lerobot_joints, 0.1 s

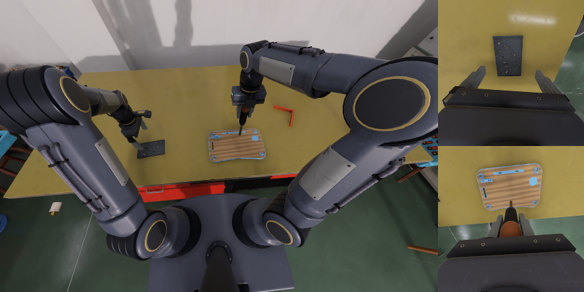R joints -36 21 -21 93 -13 73 20, 439 -142 278, 0 0 -100, 0 -100 0, 34. L joints -14 33 -37 96 1 51 72, 471 331 129, -1 0 -100, -100 0 1, 110. Torso joints 481. Base. Camera 40 -5 718, 51 -5 -86, -9 -100 0
{"right_j1.pos": -35.6, "right_j2.pos": 20.7, "right_j3.pos": -20.7, "right_j4.pos": 93.4, "right_j5.pos": -12.8, "right_j6.pos": 73.2, "right_j7.pos": 20.4, "right_grip.pos": 31, "left_j1.pos": -13.8, "left_j2.pos": 33.3, "left_j3.pos": -37.5, "left_j4.pos": 95.7, "left_j5.pos": 0.7, "left_j6.pos": 50.5, "left_j7.pos": 72.0, "left_grip.pos": 100, "t1.pos": 480.6, "forward.pos": 0.0, "left.pos": 0.0, "turn_left.pos": 0.0}

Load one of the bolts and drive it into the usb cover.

{"right_j1.pos": -35.8, "right_j2.pos": 20.8, "right_j3.pos": -20.6, "right_j4.pos": 93.3, "right_j5.pos": -12.8, "right_j6.pos": 73.2, "right_j7.pos": 20.6, "right_grip.pos": 22, "left_j1.pos": -13.8, "left_j2.pos": 33.3, "left_j3.pos": -37.5, "left_j4.pos": 95.7, "left_j5.pos": 0.7, "left_j6.pos": 50.5, "left_j7.pos": 71.9, "left_grip.pos": 100, "t1.pos": 480.7, "forward.pos": 0.0, "left.pos": 0.1, "turn_left.pos": 0.0}
